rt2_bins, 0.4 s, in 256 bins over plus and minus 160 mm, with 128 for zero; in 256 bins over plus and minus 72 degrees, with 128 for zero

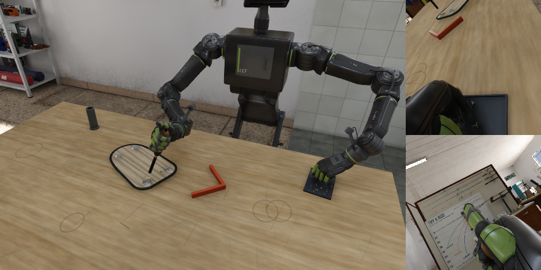R 692 -126 215, 81 59 -6, 55 -71 45, 0, tips 66 95 80, 22 40 76, 5 33 69, -11 34 71, -29 48 76. L 396 371 3, -13 -6 -99, -43 91 0, 3, tips 18 -34 107, 18 -60 108, 6 -44 74, -10 -40 66, -22 -39 60. Base. Camera 1330 255 728, -78 -32 -54, -38 93 0

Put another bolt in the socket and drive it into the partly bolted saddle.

0 128 128 128 128 128 128 255 128 128 128 128 128 128 128 128 128 128 128 128 128 128 128 127 128 123 128 128 128 247 128 128 128 128 128 128 128 128 128 128 128 128 128 128 128 128 128 128
